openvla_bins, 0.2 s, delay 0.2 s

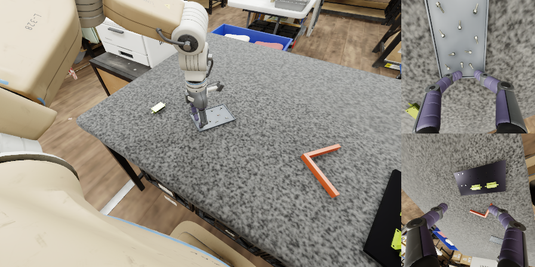R 503 74 130, 18 36 92, -86 51 -3, 80, tips 0 -49 146, 0 48 146. L -7 -44 599, 4 61 79, 41 71 -57, 22, tips 0 19 146, 0 -19 147. Base. Head 33 51. Camera 460, 0 -63 -78

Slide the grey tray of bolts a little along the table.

128 128 128 128 128 128 163 128 128 128 128 128 128 128 127 127 128 128 128 46 128 128 128 128 128 128 128 128 128 128 128
